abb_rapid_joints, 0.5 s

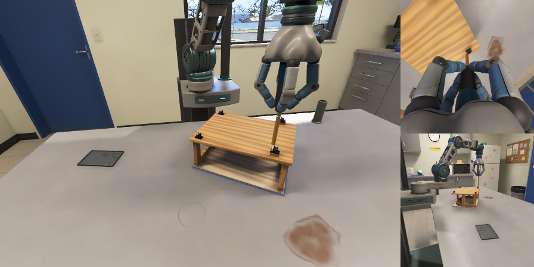R joints 9 -28 28 71 0 81 41, 645 116 287, 1 0 -100, 92 -38 1, 18, tips 0 -18 155, 19 0 155, 0 18 155, -19 0 155. Torso joints 589. Base. Camera 1024 -125 448, -86 10 -51, 14 99 -4
MoveAbsJ [9.2,-28.0,27.7,70.8,0.5,81.2,40.7], vmax, fine, tool0;
g_MoveTo 17.6;
Set_thumb [0.0,-18.2,154.7];
Set_index [18.8,0.0,155.1];
Set_middle [0.0,18.4,155.2];
Set_ring [-18.6,0.0,155.2];
Set_torso [588.6];
Set_base [0.0,0.0,0.0];

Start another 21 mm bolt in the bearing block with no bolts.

MoveAbsJ [8.9,-27.8,27.4,70.4,0.4,82.1,40.8], vmax, fine, tool0;
g_MoveTo 2.4;
Set_thumb [0.0,1.9,142.7];
Set_index [-13.6,0.0,132.9];
Set_middle [0.0,-13.6,132.2];
Set_ring [15.3,0.0,130.3];
Set_base [0.1,0.0,0.0];
